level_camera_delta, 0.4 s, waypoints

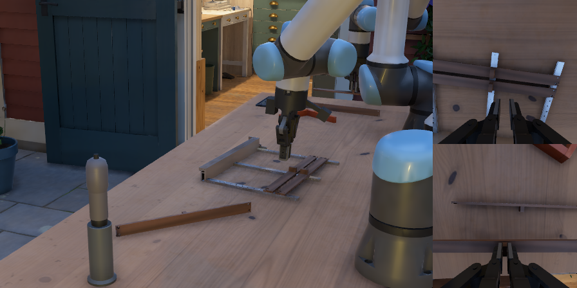R 492 427 2114, -1 100 1, -92 -2 40, 7. L 169 435 1379, -5 100 2, -36 0 -93, 15. Camera 513, 0 29 96, 100 -1 0

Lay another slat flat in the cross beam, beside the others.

R459480415500484499493 L446489448503443522513
